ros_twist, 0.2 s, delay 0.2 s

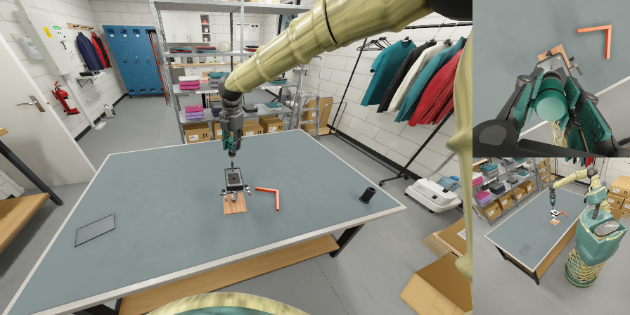R 691 146 352, 1 0 -100, -40 -92 -1, 32. Base. Head 11 36. Camera 135 17 708, 79 16 -59, 20 -98 0

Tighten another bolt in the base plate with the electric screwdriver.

twist: {linear: {x: 0.000, y: 0.000, z: 0.039}, angular: {x: 0.00, y: 0.00, z: 0.00}}
gripper: {position: 0.010}
cmd_vel: {linear: {x: 0.000, y: 0.000}, angular: {z: 0.00}}
head: {pan: 0.00, tilt: 0.00}
